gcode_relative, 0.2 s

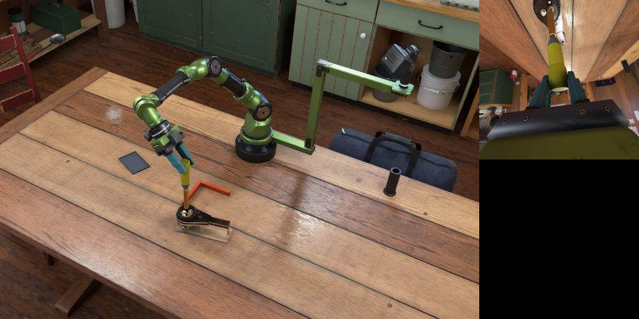R 491 -5 281, 1 65 -76, -100 0 -1, 34. Camera 1486 705 1348, -67 -35 -65, -49 87 3

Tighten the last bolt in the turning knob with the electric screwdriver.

G91 G1 X0.0 Y0.0 Z0.0 A0.0 B0.0 C0.0 S24.9
